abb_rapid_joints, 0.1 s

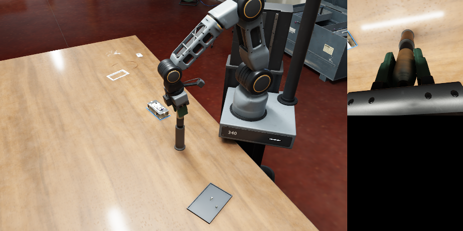R joints 54 10 123 -1 61 -3, 243 -257 197, -16 18 -97, 76 65 -1, 30. Torso joints 474. Base. Camera 1202 -32 934, -76 -20 -61, -25 97 0
MoveAbsJ [54.0,9.5,123.0,-1.2,60.8,-3.4], vmax, fine, tool0;
g_MoveTo 30.1;
Set_torso [474.1];
Set_base [0.0,0.0,0.0];

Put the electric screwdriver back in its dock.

MoveAbsJ [54.0,9.5,123.0,-1.1,60.9,-3.4], vmax, fine, tool0;
g_MoveTo 56.2;
